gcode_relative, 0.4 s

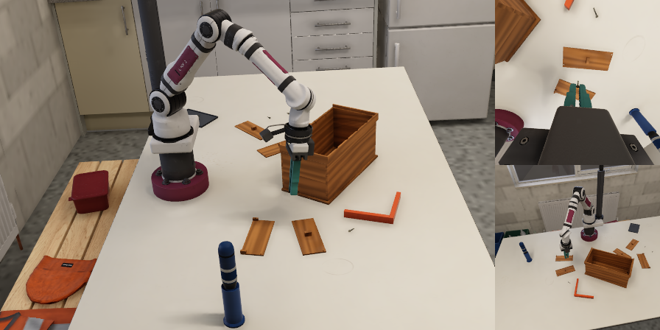R 342 -245 130, -11 -9 -99, 20 -98 6, 6. Camera 363 -1603 975, -8 87 -49, 100 5 -8

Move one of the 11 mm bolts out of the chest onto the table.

G91 G1 X-24.8 Y-61.7 Z-58.3 A-1.1 B4.0 C9.8 S0.1
